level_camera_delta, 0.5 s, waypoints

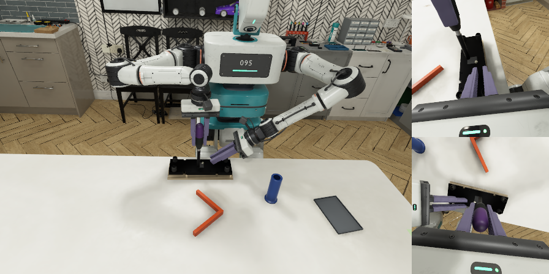R -5 548 735, -1 100 -1, -99 -1 -12, 31. L 58 665 773, -79 61 -3, -3 1 100, 14. Base. Camera 718, 2 58 81, 100 -4 0

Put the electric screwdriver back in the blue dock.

R508423496500501499490 L500496500500500500500 B500500500
